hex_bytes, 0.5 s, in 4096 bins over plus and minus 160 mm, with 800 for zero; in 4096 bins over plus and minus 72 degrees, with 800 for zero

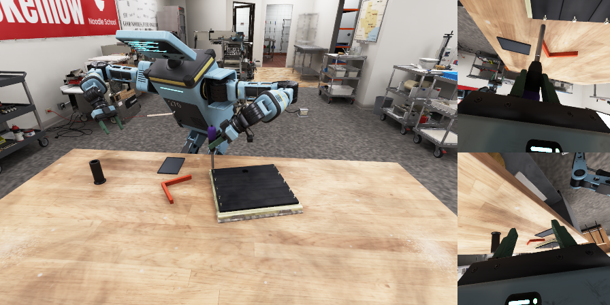R -601 480 1148, 51 79 -35, 56 0 83, 70. L -63 421 865, -77 64 6, -8 0 -100, 30. Base. Camera 594, 0 47 88, 100 -1 0

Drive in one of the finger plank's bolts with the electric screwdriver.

8008008008008008005D98807F4829800800800FFF800800800
